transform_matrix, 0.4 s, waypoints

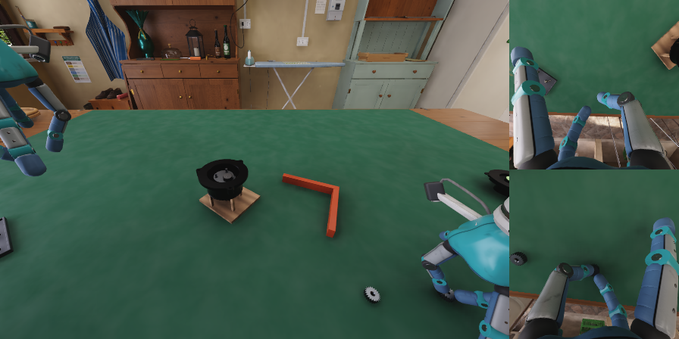R 255 -281 16, 0 -1 -100, -60 -80 1, 5, tips 0 -10 121, 93 0 111, 0 9 121, -93 0 111. L 391 270 179, 0 0 -100, 70 -71 0, 17, tips 0 15 123, 95 0 110, 0 -15 123, -96 0 108. Base. Head -3 35. Camera 164 -5 293, 82 -5 -57, -6 -100 0
right matrix: 0.801 -0.599 0.000 0.255 -0.599 -0.801 -0.007 -0.281 0.004 0.006 -1.000 0.016; gripper: 0.005; thumb: 0.000 -0.010 0.121; index: 0.093 0.000 0.111; middle: 0.000 0.009 0.121; ring: -0.093 0.000 0.111
left matrix: 0.712 0.702 -0.004 0.391 0.702 -0.712 -0.001 0.270 -0.004 -0.002 -1.000 0.179; gripper: 0.017; thumb: 0.000 0.015 0.123; index: 0.095 0.000 0.110; middle: 0.000 -0.015 0.123; ring: -0.096 0.000 0.108
base: 0.000 0.000 0.000
head: -0.058 0.612

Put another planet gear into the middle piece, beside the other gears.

right matrix: 0.801 -0.599 0.000 0.255 -0.599 -0.801 -0.007 -0.281 0.004 0.006 -1.000 0.018; gripper: 0.000; thumb: 0.000 -0.006 0.118; index: 0.086 0.000 0.116; middle: 0.000 -0.001 0.115; ring: -0.086 0.000 0.117
left thumb: 0.000 0.016 0.124; index: 0.096 0.000 0.108
head: -0.057 0.612
